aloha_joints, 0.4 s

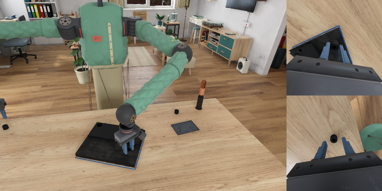R joints 56 93 -83 114 -100 65 -51, 519 -642 64, 0 0 -100, -97 25 0, 48. L joints 84 24 -101 76 87 -76 82, 907 75 89, -1 1 -100, 50 -86 -2, 28. Torso joints 706. Base. Camera 1531 21 758, -84 17 -51, 19 98 1
[1.462, 0.427, -1.767, 1.321, 1.526, -1.320, 1.433, 0.25, 0.979, 1.617, -1.441, 1.990, -1.750, 1.138, -0.895, 0.44, 0.706, 0.000, 0.000, 0.000]

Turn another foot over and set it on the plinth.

[1.433, 0.409, -1.784, 1.286, 1.514, -1.295, 1.425, 0.00, 0.977, 1.616, -1.443, 1.989, -1.752, 1.134, -0.894, 0.44, 0.708, 0.000, 0.000, 0.000]
